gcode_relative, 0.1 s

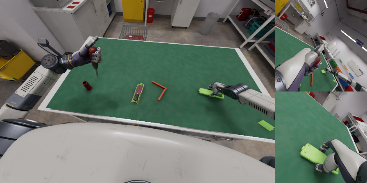R 553 -500 29, 0 1 -100, 98 -20 0, 44, tips 15 19 124, 24 78 126, 6 78 125, -10 43 56, -22 42 51. L 446 223 369, -16 -99 0, -99 16 0, 0, tips 65 -96 79, 21 -37 78, 5 -32 71, -11 -28 63, -28 -41 74. Base. Head 9 60. Camera 116 10 658, 49 8 -87, 15 -99 0

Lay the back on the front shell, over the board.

T1 G91 G1 X0.0 Y-0.4 Z6.0 A0.0 B0.0 C0.0 S29.1
